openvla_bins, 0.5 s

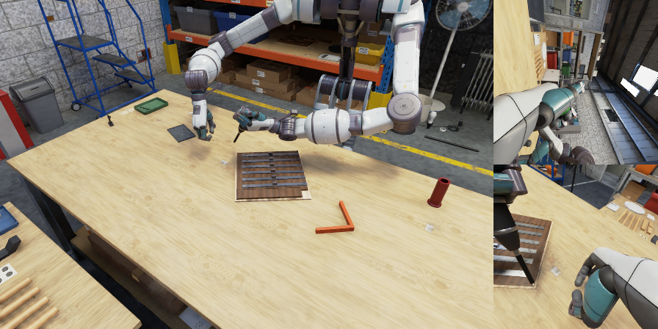R -161 -130 1423, 30 62 73, -31 79 -54, 0, tips 24 43 133, 27 73 135, 9 54 93. L -38 -242 1257, -70 -71 -4, 59 -62 52, 0, tips 85 -117 98, 31 -58 98, 7 -52 91. Base. Camera 844, -3 -80 -60

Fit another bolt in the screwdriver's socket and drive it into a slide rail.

129 151 121 100 81 120 0 128 128 128 128 128 128 128 128 128 129 124 143 77 174 130 0 128 128 128 128 128 128 128 128 128 128 128 128
